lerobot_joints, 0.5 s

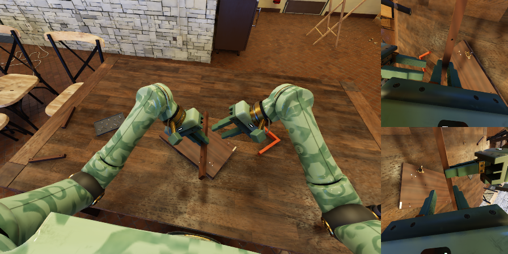R joints 35 17 -28 106 102 -112 85, 442 -34 979, 0 68 -73, 0 73 68, 40. L joints 30 13 -29 111 97 -118 93, 410 18 957, 0 -64 -77, -7 77 -64, 13. Torso joints 367. Base. Camera 129 12 1396, 60 10 -79, 16 -99 0
{"right_j1.pos": 35.5, "right_j2.pos": 17.1, "right_j3.pos": -28.2, "right_j4.pos": 106.0, "right_j5.pos": 102.2, "right_j6.pos": -112.4, "right_j7.pos": 85.0, "right_grip.pos": 36, "left_j1.pos": 29.6, "left_j2.pos": 13.2, "left_j3.pos": -28.7, "left_j4.pos": 111.2, "left_j5.pos": 96.5, "left_j6.pos": -117.6, "left_j7.pos": 93.2, "left_grip.pos": 12, "t1.pos": 367.1, "forward.pos": 0.0, "left.pos": 0.0, "turn_left.pos": 0.0}

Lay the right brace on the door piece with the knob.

{"right_j1.pos": 40.1, "right_j2.pos": 28.9, "right_j3.pos": -40.4, "right_j4.pos": 110.0, "right_j5.pos": 102.4, "right_j6.pos": -126.2, "right_j7.pos": 98.3, "right_grip.pos": 36, "left_j1.pos": 40.9, "left_j2.pos": 5.9, "left_j3.pos": -39.0, "left_j4.pos": 83.7, "left_j5.pos": 79.4, "left_j6.pos": -122.0, "left_j7.pos": 105.0, "left_grip.pos": 0, "t1.pos": 367.8, "forward.pos": 0.0, "left.pos": 0.2, "turn_left.pos": 0.0}
